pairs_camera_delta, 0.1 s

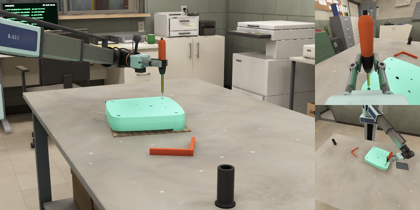R 15 -167 1834, 80 13 -59, -60 20 -77, 30. Base. Camera 473, -1 -97 -23

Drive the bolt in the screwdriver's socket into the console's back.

position x=+0 y=+6 z=+3 rotation rx=+0.0 ry=+0.0 rz=-0.1 grip=-10
